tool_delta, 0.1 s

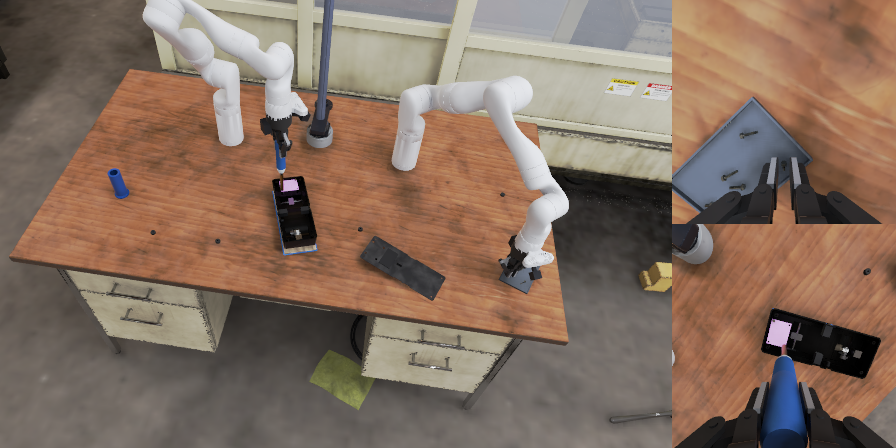R -109 1130 1176, 0 100 0, 46 0 -89, 30. L 625 1347 893, 0 100 0, -97 0 -26, 11. Camera 2151, 4 79 62, 100 -5 0

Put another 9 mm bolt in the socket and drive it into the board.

R501497500500500500490 L500500500
